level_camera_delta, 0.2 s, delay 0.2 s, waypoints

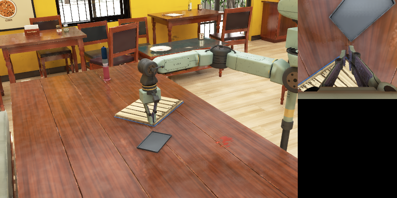R -17 636 1264, 3 100 1, -94 3 -35, 6. Base. Camera 690, -2 39 92, 100 5 0

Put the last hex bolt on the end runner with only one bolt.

R508503526503445501494 B500500500
